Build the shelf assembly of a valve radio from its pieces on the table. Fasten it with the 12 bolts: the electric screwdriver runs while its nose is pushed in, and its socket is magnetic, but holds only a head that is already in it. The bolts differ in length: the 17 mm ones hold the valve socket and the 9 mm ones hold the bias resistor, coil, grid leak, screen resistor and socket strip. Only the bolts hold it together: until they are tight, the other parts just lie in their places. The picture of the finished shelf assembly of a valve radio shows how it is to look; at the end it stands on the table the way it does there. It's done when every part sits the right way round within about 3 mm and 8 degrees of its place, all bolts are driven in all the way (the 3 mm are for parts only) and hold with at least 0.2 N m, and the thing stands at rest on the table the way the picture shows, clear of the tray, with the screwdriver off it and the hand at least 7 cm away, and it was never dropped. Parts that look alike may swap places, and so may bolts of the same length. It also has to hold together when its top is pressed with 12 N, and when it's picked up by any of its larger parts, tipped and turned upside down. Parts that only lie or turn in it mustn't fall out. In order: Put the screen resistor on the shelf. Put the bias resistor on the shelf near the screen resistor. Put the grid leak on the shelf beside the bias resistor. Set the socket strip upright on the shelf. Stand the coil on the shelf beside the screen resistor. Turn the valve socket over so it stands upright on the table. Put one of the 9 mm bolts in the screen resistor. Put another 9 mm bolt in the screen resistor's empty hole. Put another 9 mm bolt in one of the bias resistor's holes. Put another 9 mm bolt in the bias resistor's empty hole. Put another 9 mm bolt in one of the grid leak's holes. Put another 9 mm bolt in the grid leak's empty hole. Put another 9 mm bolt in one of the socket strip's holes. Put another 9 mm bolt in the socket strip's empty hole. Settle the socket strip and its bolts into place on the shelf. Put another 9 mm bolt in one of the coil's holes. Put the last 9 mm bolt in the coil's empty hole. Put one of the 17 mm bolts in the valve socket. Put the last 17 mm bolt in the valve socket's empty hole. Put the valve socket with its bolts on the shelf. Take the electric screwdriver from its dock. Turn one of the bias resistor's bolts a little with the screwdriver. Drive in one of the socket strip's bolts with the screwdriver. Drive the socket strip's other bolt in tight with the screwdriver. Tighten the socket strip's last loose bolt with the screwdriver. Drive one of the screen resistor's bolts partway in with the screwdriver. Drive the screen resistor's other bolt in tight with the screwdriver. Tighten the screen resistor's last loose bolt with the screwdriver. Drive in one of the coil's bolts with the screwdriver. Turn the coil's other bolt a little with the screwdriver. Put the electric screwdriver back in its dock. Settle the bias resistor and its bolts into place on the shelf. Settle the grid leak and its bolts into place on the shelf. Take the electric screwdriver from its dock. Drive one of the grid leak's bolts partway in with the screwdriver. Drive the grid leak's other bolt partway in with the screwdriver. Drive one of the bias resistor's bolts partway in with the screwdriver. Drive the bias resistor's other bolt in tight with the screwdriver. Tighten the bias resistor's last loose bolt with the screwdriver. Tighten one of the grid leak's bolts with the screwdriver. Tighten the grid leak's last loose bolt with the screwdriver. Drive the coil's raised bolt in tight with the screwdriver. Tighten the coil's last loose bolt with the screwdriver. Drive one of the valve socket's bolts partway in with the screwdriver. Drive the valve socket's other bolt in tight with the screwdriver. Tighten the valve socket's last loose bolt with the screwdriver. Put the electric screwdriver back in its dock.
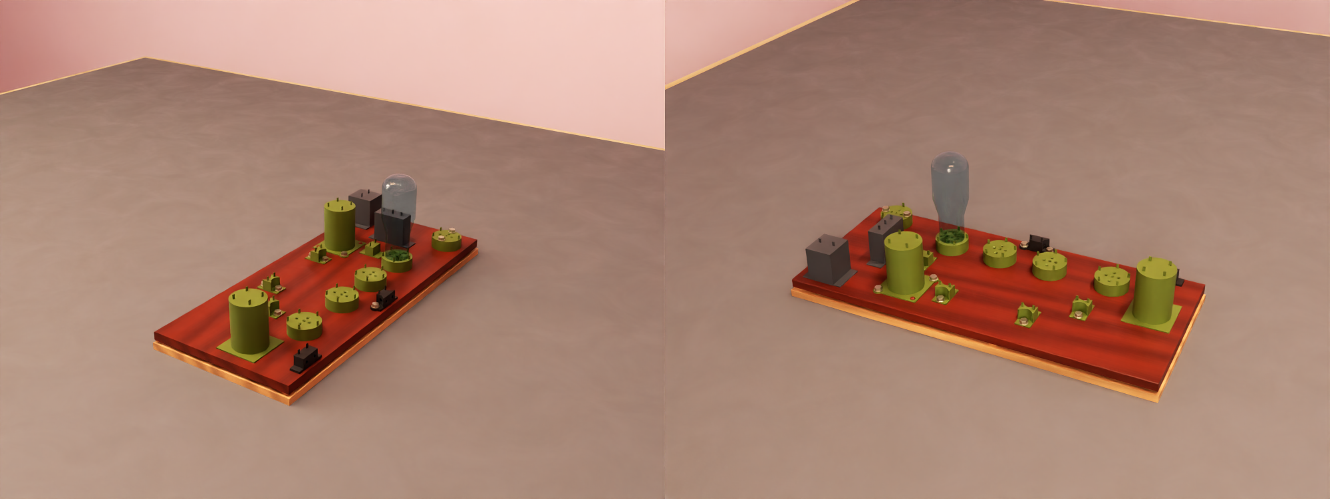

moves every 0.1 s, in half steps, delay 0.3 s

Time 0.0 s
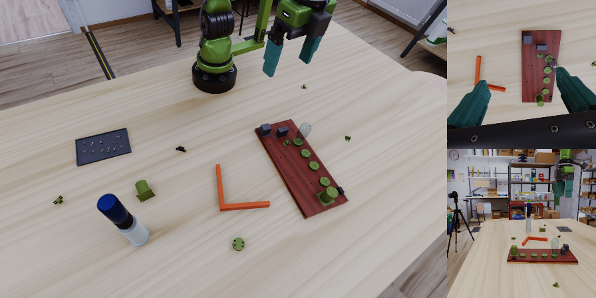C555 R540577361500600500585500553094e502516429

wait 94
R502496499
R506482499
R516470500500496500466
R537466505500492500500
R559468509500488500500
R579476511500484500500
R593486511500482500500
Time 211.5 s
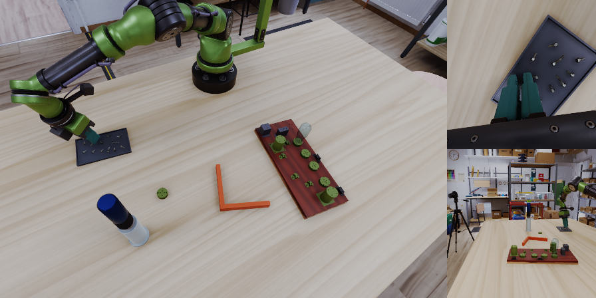C555 R413643353510597523592500461009e474559369

R500510500
hold
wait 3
Re480482518
R500504500
R500500500
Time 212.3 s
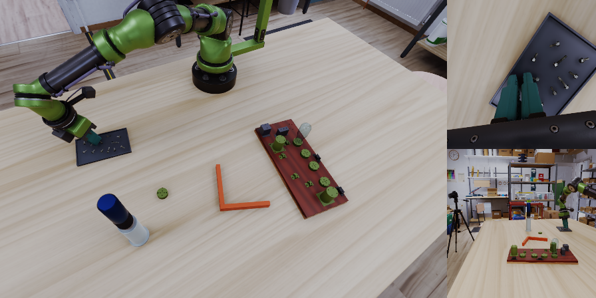C555 R413646353510597523592500461009e473560369

R500498500501500502492
hold
hold
hold
hold
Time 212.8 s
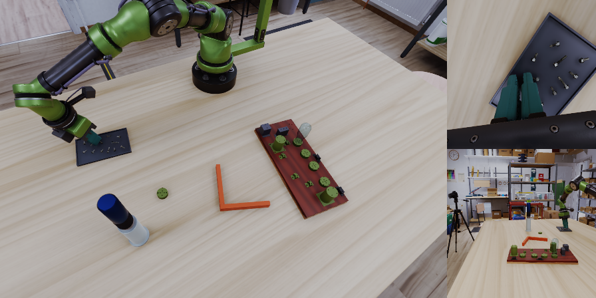C555 R413646353510597523592500461009e471558371

hold
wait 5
Re484486516
hold
hold
hold
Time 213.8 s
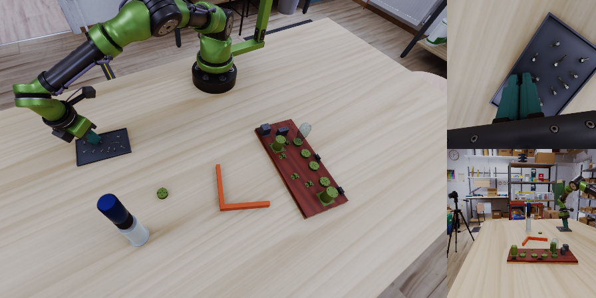C555 R413645353509597523592501461006e471557371

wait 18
R502498499500502500500
R506488499502506499500
R514476497505512497500
R527470492512524493500
R541468484517536489500
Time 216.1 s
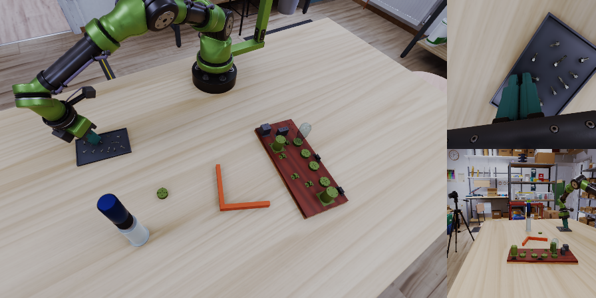C555 R413645353509597523592501460006e469556373

R554470477519546485500
R562474475520552482500
R566480475521554480500
R568482474517554477500
R566486471514556476500
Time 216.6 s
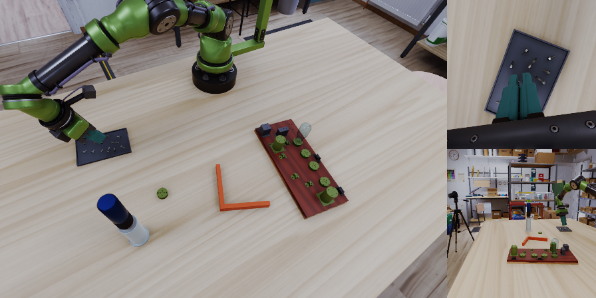C555 R422638349524593530578500437006e470557372

R564488467512556473500
R563490465510554472500
R560492465507554471500
R560494463504556470500e516500491
R559496461501556472500
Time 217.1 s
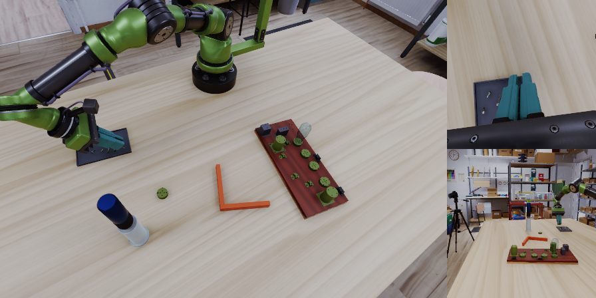C555 R440633342556579523537500407006e468562371

R558498459498554471500
R556498460495554471500
R556498460492556473500
R556502460488554474500
R553506460487554475500e559504484
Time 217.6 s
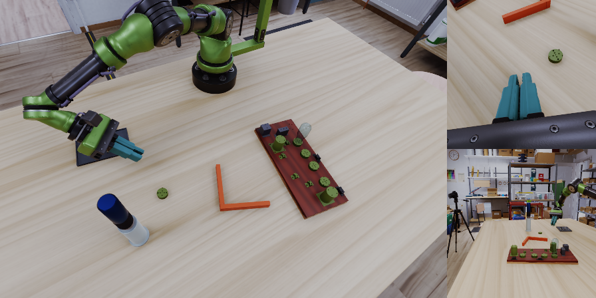C555 R456632331579560489486500401006e473561369

R550510462485552476500
R543512465485546481500
R535512472487540484500
R527512478490532490500
R519512485492522493500
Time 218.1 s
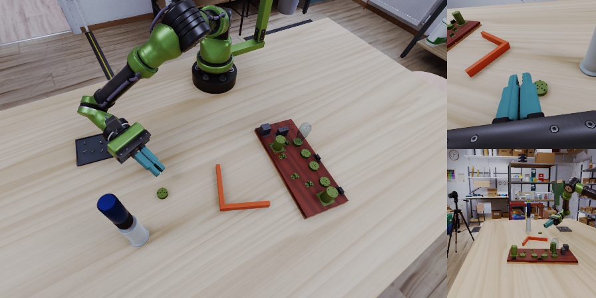C555 R471633320573537443439500421006e487561365

R511514492494512497500e519516492
R505512497496506497500
R502506499499504498500
hold
hold
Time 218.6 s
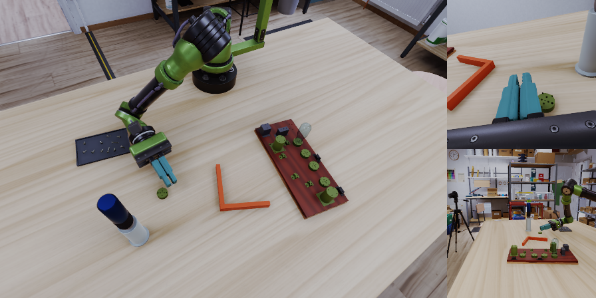C555 R477636315559525423420500439006e496565362

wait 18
R499500498
R494502494
R488504491
R484506488
R484506488
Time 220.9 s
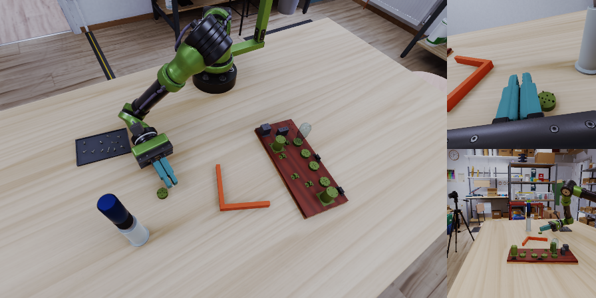C555 R478637315558524422419500441006e497566362

R488506491
R492508493
R496508497
R500506500
R500504500
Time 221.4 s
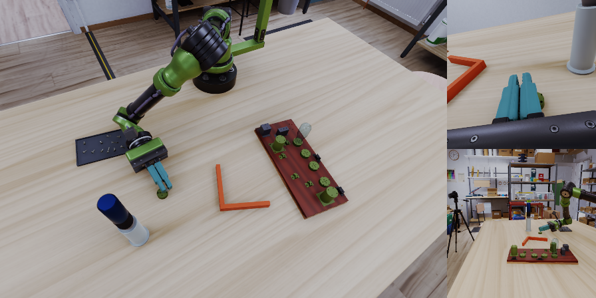C555 R474639312558524422420500441006e494568361

R500506500
hold
hold
hold
hold
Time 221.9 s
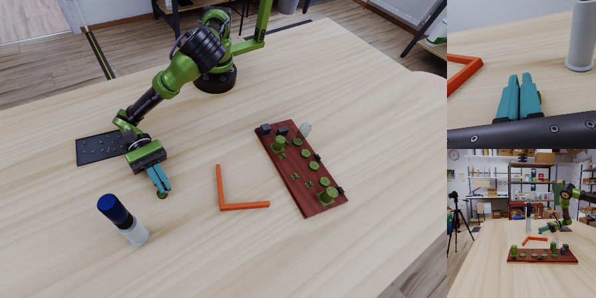C555 R474640312558524422419500441006e494570360

Re453462519
R502500499500500500514
R500498500500500500504
R501500502500498500518
R498494501
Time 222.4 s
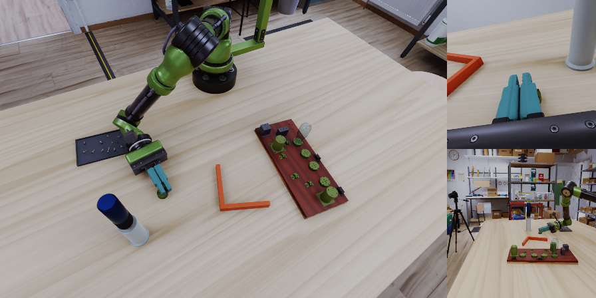C555 R474640312557524422419500441006e490567362

R499488498
R500490500
R500496500
hold
hold
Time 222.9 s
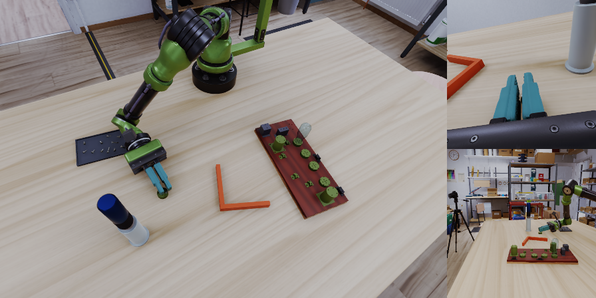C555 R474639312558524422420500440017e488564363

hold
hold
hold
hold
hold
Re486488508
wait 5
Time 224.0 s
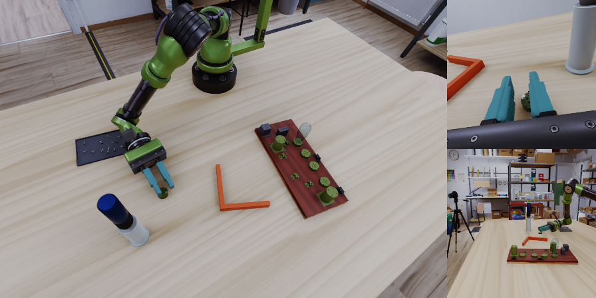C555 R474639312558524422420500440024e486563364

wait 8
R500496500504500503500
R502490499508498507500
R503488501517496514500
R503492501528496521500
R501498502538494527500
R499504503543492533500
R497508504545492537500
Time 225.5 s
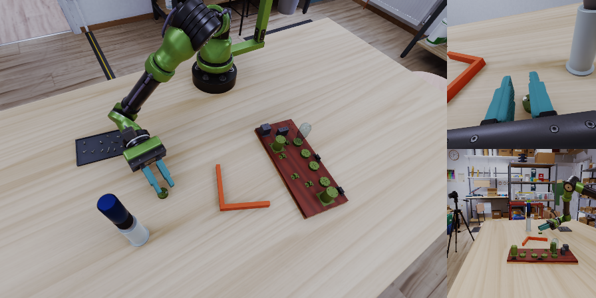C555 R474637312557535426421500439024e490560365

R496508505544492540500e576504506
R494508506545492541500
R494508506545492541500
R494508506544492542500
R494508506544492542500
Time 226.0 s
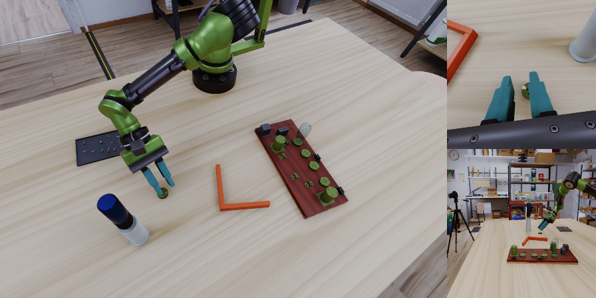C555 R473638313543578453425501433024e509556367

R494506506540492540500e545544496
R494504506533494535500
R496504505527494529500
R496506502521496522500
R496508502513498516500
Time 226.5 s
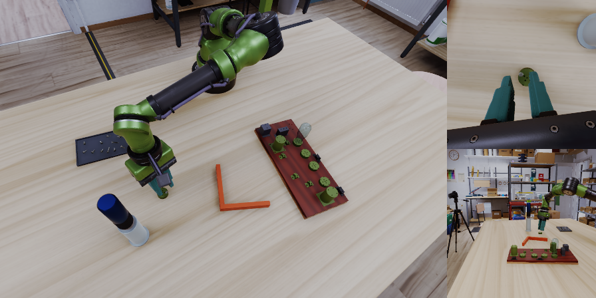C555 R471640315510599491431501428024e524564367

R497510504508498510500
R499510503
hold
hold
hold
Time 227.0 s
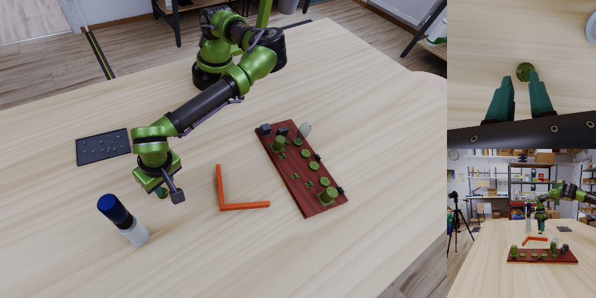C555 R470642315494600506433500426024e528571366

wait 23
R500500500500500500486
hold
hold
hold
hold
hold
R500502500500498500500
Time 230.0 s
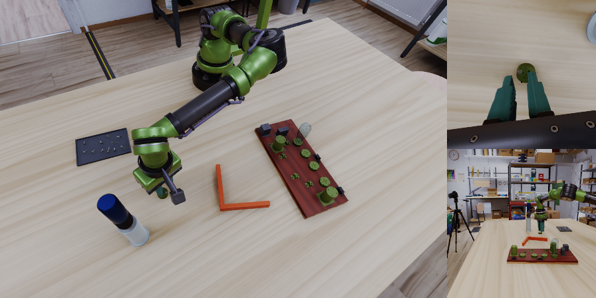C555 R470642315494600506433500426013e529571366

R499506498500488500500
R499510498500480500500
R500510500500486500500
R500508500
R500506500
hold
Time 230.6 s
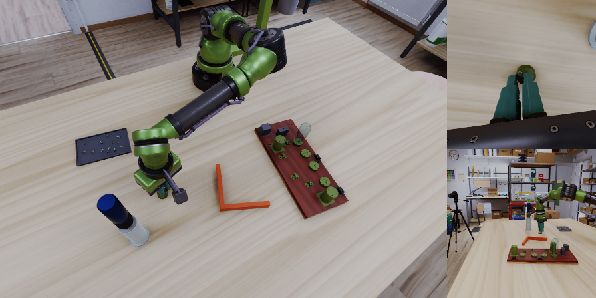C555 R470643315493600506439500421010e528571366

R500502500
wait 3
Re476454506
hold
R500500500
R501498502501500502496
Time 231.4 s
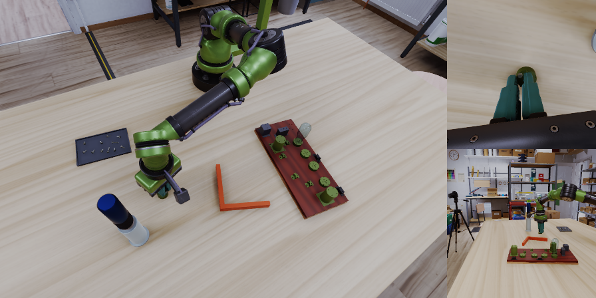C555 R470644315493600505440500420010e528571366

hold
R498500501500500500500
hold
hold
hold
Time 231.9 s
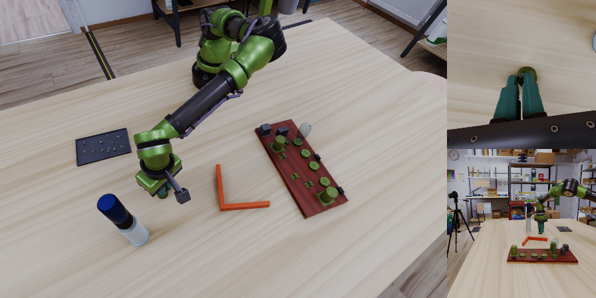C555 R471644315493600506440500420009e526566367

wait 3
Re488482502
R500500500
R500496500
R500492500
R500484500
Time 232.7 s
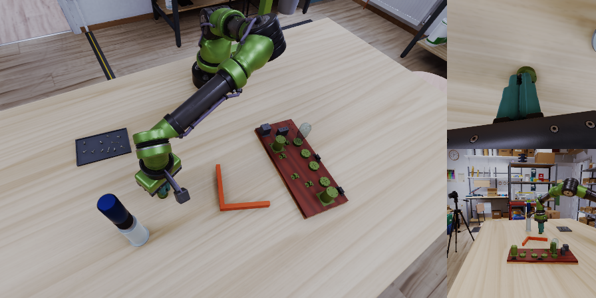C555 R470644315493600506440500420005e525564367

R502480499
hold
R500496500
hold
hold
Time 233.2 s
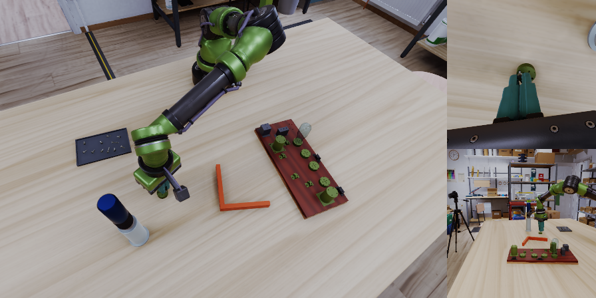C555 R470641315493600505440500420005e524561368

Re492490502
hold
hold
hold
hold
hold
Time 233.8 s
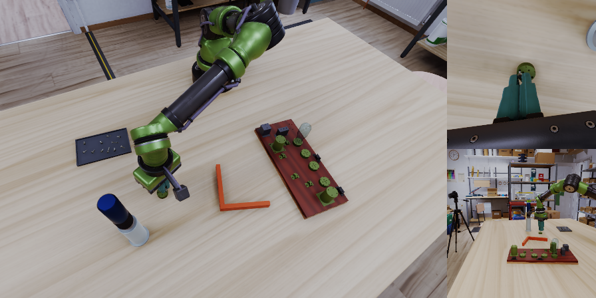C555 R470641315493600506440500420005e523560368

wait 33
R503496501500498500500
R508484502500496500500
R519472506500492500500
R536466512499486498500
R553464519499480498500
R566464525499476498500
R577470529499472498500
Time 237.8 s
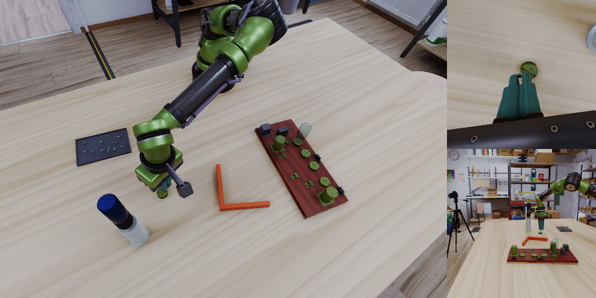C555 R472638316493600505443500418005e524558370

R583478530501470497500
R584484529501470497500
R584488529501470497500
R585492531501470497500
R583498530501468497500
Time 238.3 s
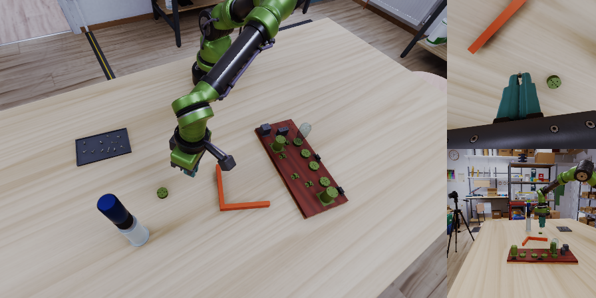C555 R491629323494600502464500407005e534546383

R583502530500468496500e526484547
R585504531500470496500
R588504532501470497500
R585506531501470497500
R583510530501470497500
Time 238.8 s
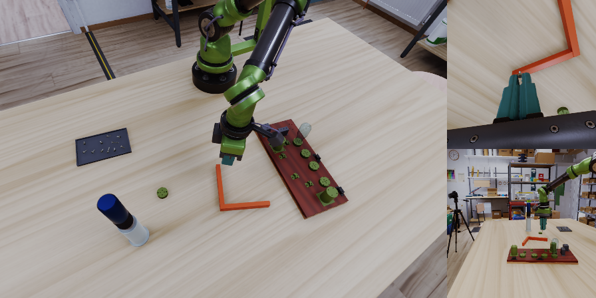C555 R514628331496600500493500400005e541540397

R581516531501470497500
R575520529501472497500
R564524525501476497500
R549526519501480497500
R536524512499486498500
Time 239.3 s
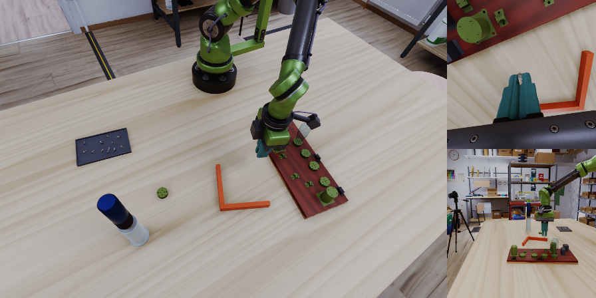C555 R537630339498600500521500402005e546537408

R525522509499492498500
R512518505
R505512502502498499500
hold
R500500500500500500500
